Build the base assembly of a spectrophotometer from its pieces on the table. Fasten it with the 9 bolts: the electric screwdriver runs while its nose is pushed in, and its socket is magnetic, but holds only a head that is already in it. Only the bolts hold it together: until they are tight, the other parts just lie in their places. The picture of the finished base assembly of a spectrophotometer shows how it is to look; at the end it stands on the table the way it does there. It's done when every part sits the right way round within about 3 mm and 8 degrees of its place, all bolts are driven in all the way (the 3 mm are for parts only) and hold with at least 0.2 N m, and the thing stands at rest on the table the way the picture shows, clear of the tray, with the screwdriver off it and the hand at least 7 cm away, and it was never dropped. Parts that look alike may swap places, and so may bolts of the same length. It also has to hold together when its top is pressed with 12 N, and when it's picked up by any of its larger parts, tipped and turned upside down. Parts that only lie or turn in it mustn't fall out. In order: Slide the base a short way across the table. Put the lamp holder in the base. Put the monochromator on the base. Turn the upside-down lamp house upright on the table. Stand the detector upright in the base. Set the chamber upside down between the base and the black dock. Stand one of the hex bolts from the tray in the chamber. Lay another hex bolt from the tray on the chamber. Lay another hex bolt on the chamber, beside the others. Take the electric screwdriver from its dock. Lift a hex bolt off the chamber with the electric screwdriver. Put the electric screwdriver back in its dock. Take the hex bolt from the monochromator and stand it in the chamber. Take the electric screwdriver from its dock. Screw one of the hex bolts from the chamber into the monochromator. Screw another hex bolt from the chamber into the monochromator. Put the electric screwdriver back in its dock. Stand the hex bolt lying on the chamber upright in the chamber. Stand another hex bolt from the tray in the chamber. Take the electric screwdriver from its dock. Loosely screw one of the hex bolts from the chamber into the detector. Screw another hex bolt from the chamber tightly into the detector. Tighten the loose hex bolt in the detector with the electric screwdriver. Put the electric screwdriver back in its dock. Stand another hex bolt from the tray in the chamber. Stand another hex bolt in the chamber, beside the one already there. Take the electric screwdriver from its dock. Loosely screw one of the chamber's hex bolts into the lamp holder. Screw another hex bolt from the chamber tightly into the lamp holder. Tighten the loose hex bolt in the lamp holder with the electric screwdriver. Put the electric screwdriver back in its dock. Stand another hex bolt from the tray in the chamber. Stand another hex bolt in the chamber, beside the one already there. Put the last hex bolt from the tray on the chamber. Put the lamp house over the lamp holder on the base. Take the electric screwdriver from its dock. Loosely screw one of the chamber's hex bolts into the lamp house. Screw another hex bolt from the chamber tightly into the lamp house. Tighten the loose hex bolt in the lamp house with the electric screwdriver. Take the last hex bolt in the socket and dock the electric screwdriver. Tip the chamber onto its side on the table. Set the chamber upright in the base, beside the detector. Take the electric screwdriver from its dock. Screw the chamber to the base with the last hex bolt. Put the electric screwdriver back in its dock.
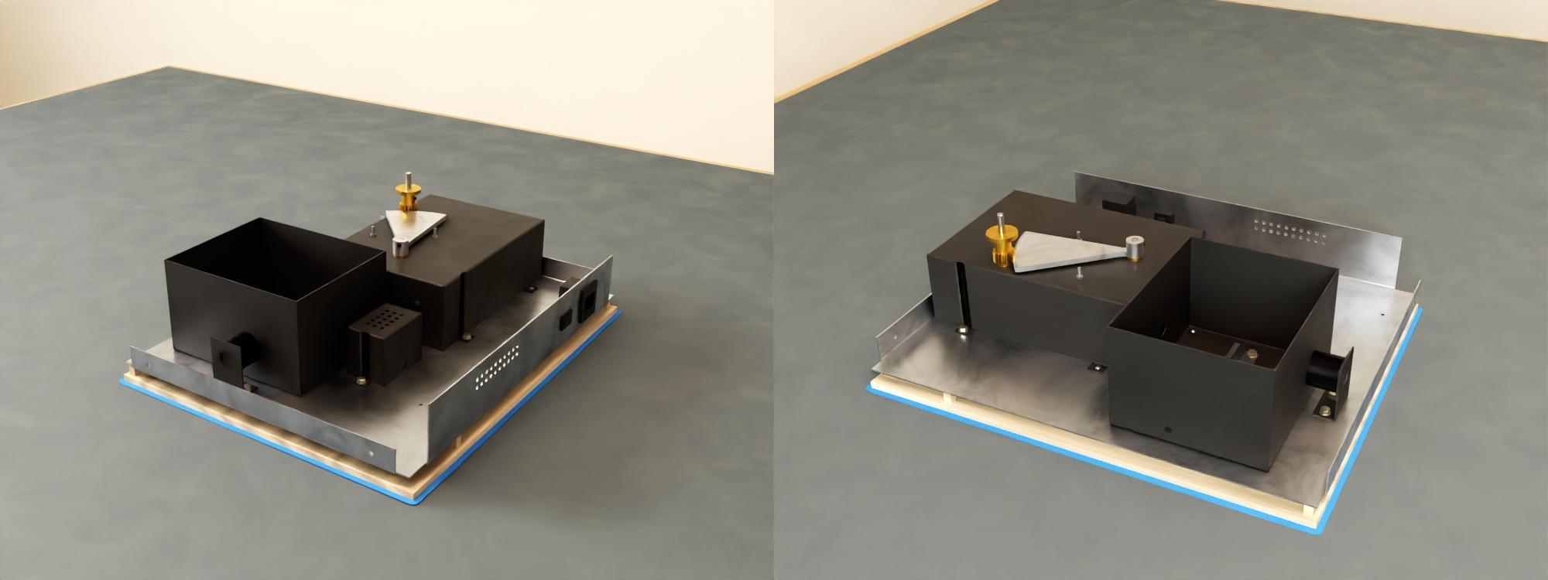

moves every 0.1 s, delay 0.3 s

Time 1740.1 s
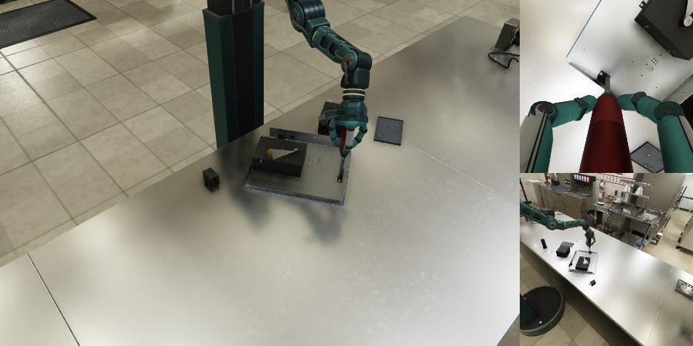C544 R563696482501600499513501599028t500478652i521512651m481511652e537630559

Rt501526486i475473479m523478483
Rt501527485i475473479m523478482
Rt501526486i475473479m523478483
Rt501526486i475473479m523478483
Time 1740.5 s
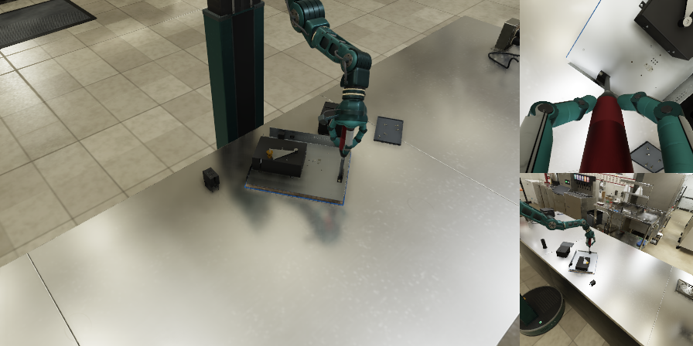C544 R563696482501600499513501599028t500478652i521512651m481511652e537630559

Rt501526486i475473479m523478483
Rt501526486i475473479m523478483
Rt501526486i475473479m523478483
Rt501526486i475473479m523478483
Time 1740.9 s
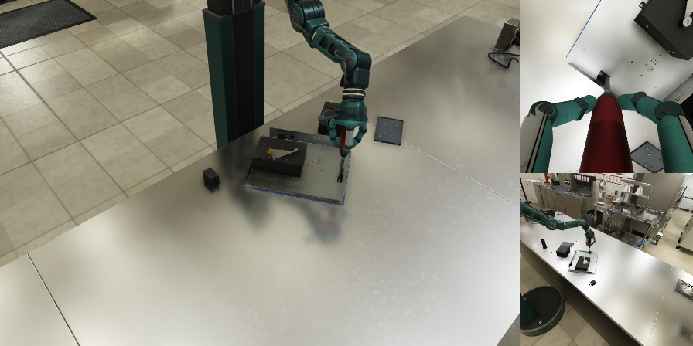C544 R563696482501600499513501599028t500478652i521512651m481511652e536630559

R500495500t501526486i475473479m523478483
R500488500t501526486i475473479m523478483
R500476499t501527485i475473479m523478482
R500466500t501527485i474473479m523478482
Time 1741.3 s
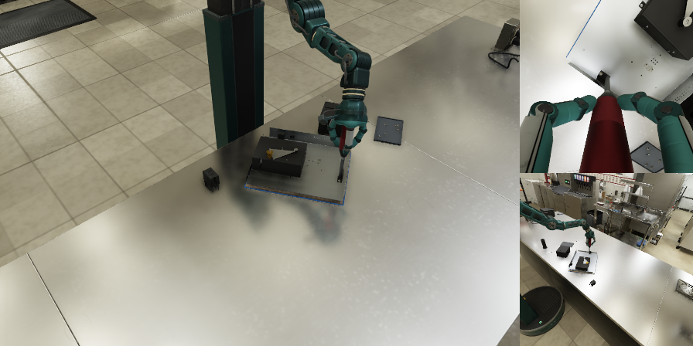C544 R563696482501600499513501599028t500478652i521512651m481511652e536630559

R499466497500497500500t501527485i474473479m523478482
R499472491501494501500t501527486i474473479m523478483
R498490489501493501500t501526486i474473479m523478483
R499508489501494500500t501527486i474473479m523478483
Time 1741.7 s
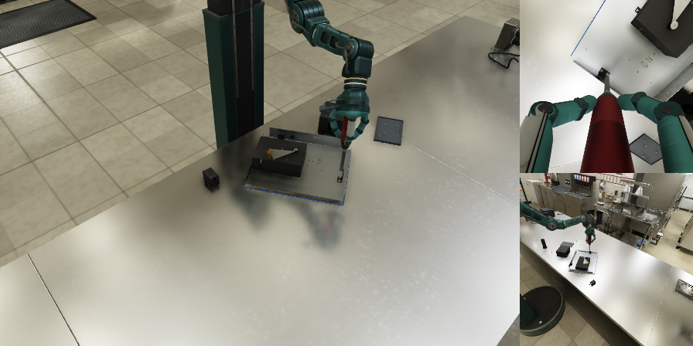C544 R563684481501600499511501599028t500478652i521512651m481511652e536630559

R499518494501496500500t501527485i474473479m523478482
R499514498t501527485i474473479m523478482
R500507501t501527485i474473479m523478482
R500501501t501527485i474473479m523478482
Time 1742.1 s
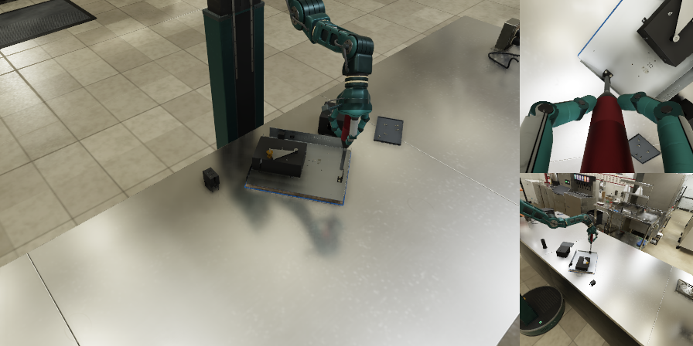C544 R562685477500600501503499600028t500478652i521512651m481511652e536626555

Rt501527485i474473479m523478482
R500499500t501527485i474473479m523478482
Rt501527485i474473479m523478482
Rt501527485i474473479m523478482
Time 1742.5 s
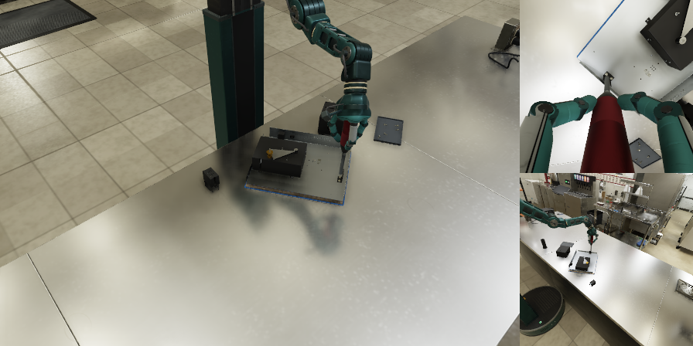C544 R562687477500600500503500600028t500478652i521512651m481511652e536626555

Rt501527485i474473479m523478482
Rt501527485i474473479m523478482
Rt501527485i474473479m523478482
Rt501527485i474473479m523478482
Rt501527485i474473479m523478482
Rt501527485i474473479m523478482
Rt501527485i474473479m523478482
Rt501527485i474473479m523478482
Rt501527485i474473479m523478482
Rt501527485i474473479m523478482
Rt501527485i474473479m523478482
Rt501527485i474473479m523478482
Rt501527485i474473479m523478482
Rt501527485i474473479m523478482
Rt501527485i474473479m523478482
Rt501527485i474473479m523478482
Rt501527485i474473479m523478482
Rt501527485i474473479m523478482
Rt501527485i474473479m523478482
Rt501527485i474473479m523478482
Rt501527485i474473479m523478482
Rt501527485i474473479m523478482
Rt501527485i474473479m523478482
Rt501527485i474473479m523478482
Rt501527485i474473479m523478482
Rt501527485i474473479m523478482
Rt501527485i474473479m523478482
Rt501527485i474473479m523478482
Rt501527485i474473479m523478482
Rt501527485i474473479m523478482
Rt501527485i474473479m523478482
Rt501527485i474473479m523478482
Rt501527485i474473479m523478482
Rt501527485i474473479m523478482
Rt501527485i474473479m523478482
Rt501527485i474473479m523478482
Rt501527485i474473479m523478482
Rt501527485i474473479m523478482
Rt501527485i474473479m523478482
Rt501527485i474473479m523478482
Rt501527485i474473479m523478482
Rt501527485i474473479m523478482
Rt501527485i474473479m523478482
Rt501527485i474473479m523478482
Rt501527485i474473479m523478482
Rt501527485i474473479m523478482
Rt501527485i474473479m523478482
Rt501527485i474473479m523478482
Rt501527485i474473479m523478482
Rt501527485i474473479m523478482
Rt501527485i474473479m523478482
Rt501527485i474473479m523478482
Rt501527485i474473479m523478482
Rt501527485i474473479m523478482
Rt501527485i474473479m523478482
Rt501527485i474473479m523478482
Rt501527485i474473479m523478482
Rt501527485i474473479m523478482
Rt501527485i474473479m523478482
Rt501527485i474473479m523478482
Rt501527485i474473479m523478482
Rt501527485i474473479m523478482
Rt501527485i474473479m523478482
Rt501527485i474473479m523478482
Rt501527485i474473479m523478482
R500500500t501527485i474473479m523478482
R500506501t501527485i474473479m523478482
R500511501t501527485i474473479m523478482
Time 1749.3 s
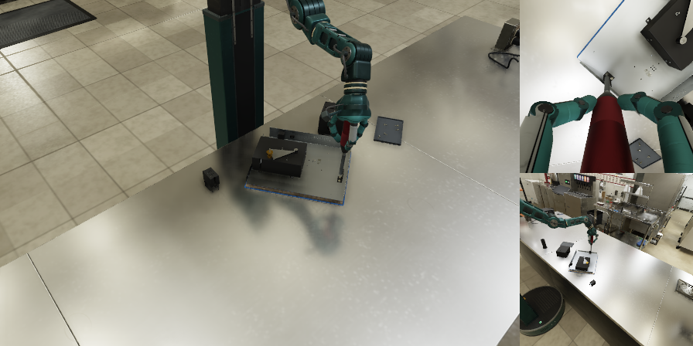C544 R562688477500600500503500600028t500478652i521512651m481511652e536626555

R500511501t501527486i474473479m523478483
R500508500t501527485i474473479m523478482
R500505500t501527485i474473479m523478482
R500503500t501527485i474473479m523478482
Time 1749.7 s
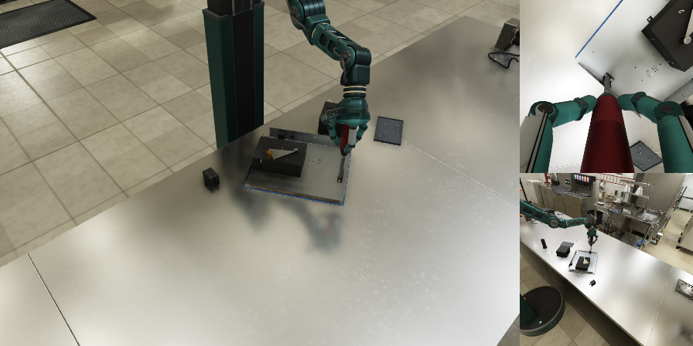C544 R562692477500600501503499600028t500478652i521512651m481511652e536626555

Rt501527485i474473479m523478482
Rt501527485i474473479m523478482
Rt501527485i474473479m523478482
Rt501527485i474473479m523478482
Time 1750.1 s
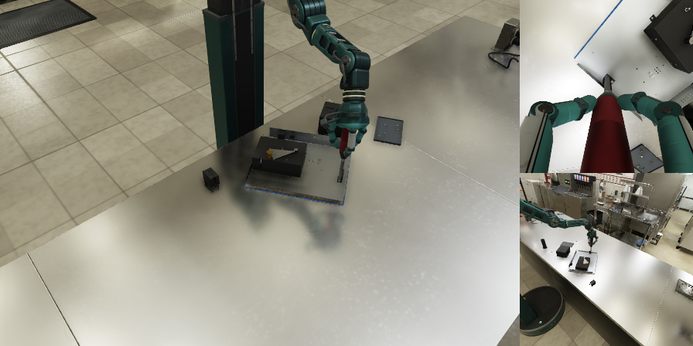C544 R562694477500600500503500600028t500478652i521512651m481511652e536625554

Rt501527485i474473479m523478482
Rt501527485i474473479m523478482
Rt501527485i474473479m523478482
R500499500t501527485i474473479m523478482
R500500500t501527485i474473479m523478482
R500501500t501527485i474473479m523478482
R500501501t501527485i474473479m523478482
R500501501t501527485i474473479m523478482
R500501501t501526486i474473479m523478483
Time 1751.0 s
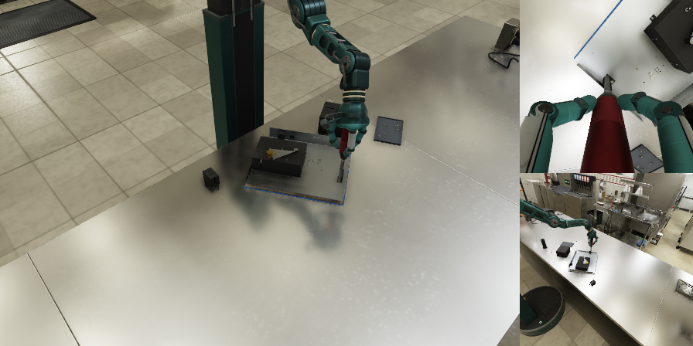C544 R562694477500600500503500600028t500478652i521512651m481511652e536625554

Rt501526486i474473479m523478483
Rt501526486i474473479m523478483
R500501500500500500500t501527485i474473479m523478482
Rt501527485i474473479m523478482
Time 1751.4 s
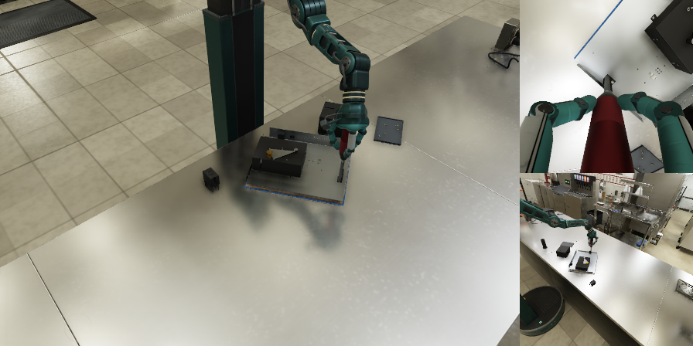C544 R562695477500600500503500600028t500478652i521512651m481511652e537625554

Rt501527485i474473479m523478482
Rt501526486i474473479m523478482
R499504501t501526486i474473479m523478482
R499507501t501526486i474473479m523478483
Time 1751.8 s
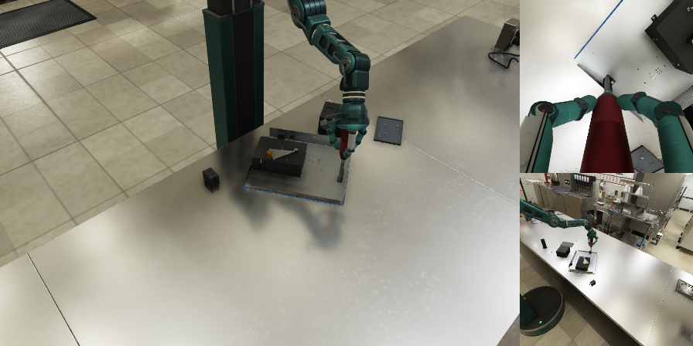C544 R562695477500600500503500600028t500478652i521512651m481511652e537625554

R499507501t501526486i474473479m523478483
R500506501t501526486i474473479m523478483
Rt501526486i474473479m523478483
Rt501526486i474473479m523478483
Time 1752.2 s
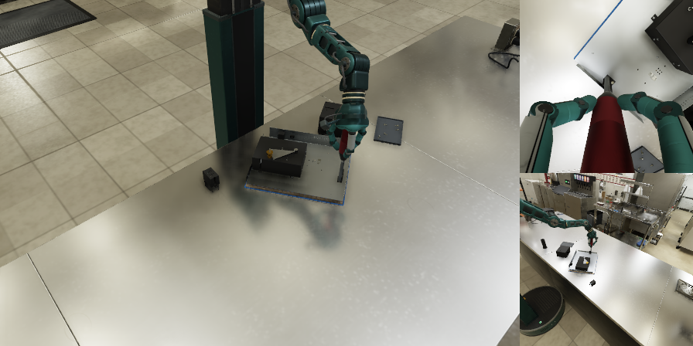C544 R562696477500600500503500600028t500478652i521512651m481511652e537624554

Rt501526485i474473479m523478482
R499505501t501526485i474473479m523478482
Rt501526486i474473479m523478483
Rt501526486i474473479m523478482
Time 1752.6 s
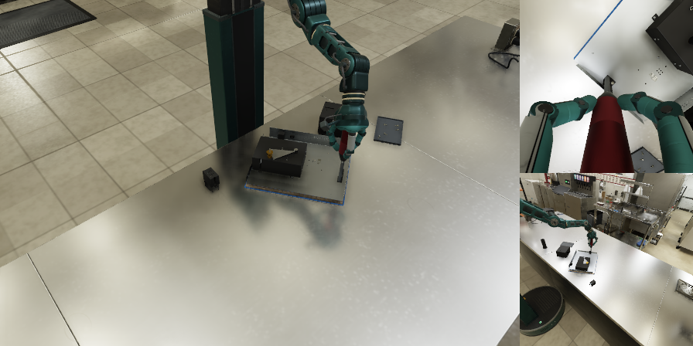C544 R562696477500600500503500600028t500478652i521512651m481511652e537624554

R500505500t501526486i474473479m523478482
Rt501526486i474473479m523478482
Rt501526486i474473479m523478482
R500504501t501526486i474473479m523478483
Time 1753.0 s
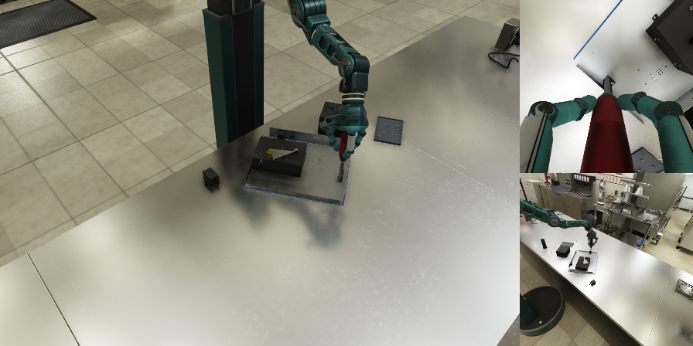C544 R562696477500600500503500600028t500478652i521512651m481511652e537624554

Rt501526486i474473479m523478483
Rt501526486i474473479m523478482
Rt501526486i474473479m523478482
Rt501526486i474473479m523478483
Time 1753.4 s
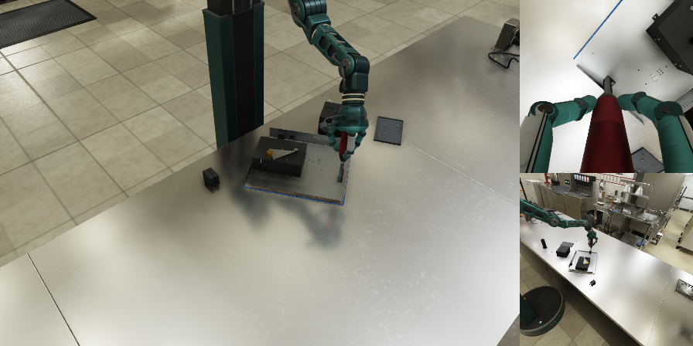C544 R562696477500600500503500600028t500478652i521512651m481511652e537624554

Rt501526486i474473479m523478483
Rt501526486i474473479m523478483
Rt501526486i474473479m523478483
R500502501t501526486i474473479m523478483
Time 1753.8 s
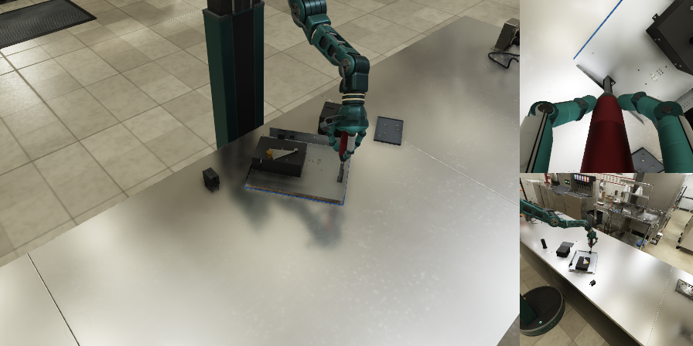C544 R562697477500600500502500600028t500478652i521512651m481511652e537624554

R500499501t501526486i474473479m523478483
R500498501t501526486i474473479m523478483
Rt501526486i474473479m523478483
Rt501526486i474473479m523478483
